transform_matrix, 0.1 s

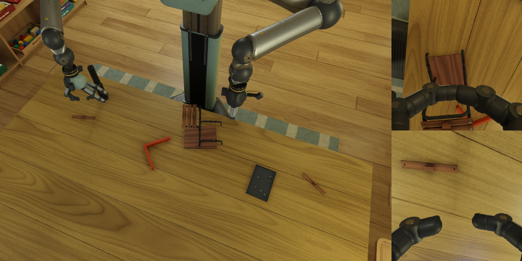R 555 -330 154, 14 8 -99, -44 90 1, 31, tips 0 -25 128, 23 102 129, 0 24 131, -23 97 134. L 454 344 264, 0 0 -100, 99 17 0, 0, tips 0 7 128, 23 -81 144, 0 -4 130, -23 -80 144. Base. Camera 1104 439 1143, -50 -19 -85, -36 93 0
right matrix: -0.889 -0.436 0.137 0.555 -0.429 0.900 0.082 -0.330 -0.159 0.014 -0.987 0.154; gripper: 0.031; thumb: 0.000 -0.025 0.128; index: 0.023 0.102 0.129; middle: 0.000 0.024 0.131; ring: -0.023 0.097 0.134
left matrix: -0.170 0.985 -0.003 0.454 0.985 0.170 0.003 0.344 0.003 -0.002 -1.000 0.264; gripper: 0.000; thumb: 0.000 0.007 0.128; index: 0.023 -0.081 0.144; middle: 0.000 -0.004 0.130; ring: -0.023 -0.080 0.144
base: 0.000 0.000 0.000

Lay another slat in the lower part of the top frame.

right matrix: -0.923 -0.355 0.151 0.560 -0.347 0.935 0.072 -0.357 -0.167 0.014 -0.986 0.123; thumb: 0.000 -0.024 0.129; ring: -0.023 0.101 0.130
left matrix: -0.170 0.985 -0.002 0.454 0.985 0.170 0.003 0.344 0.003 -0.002 -1.000 0.264; thumb: 0.000 0.006 0.127; middle: 0.000 -0.001 0.127; ring: -0.023 -0.081 0.144
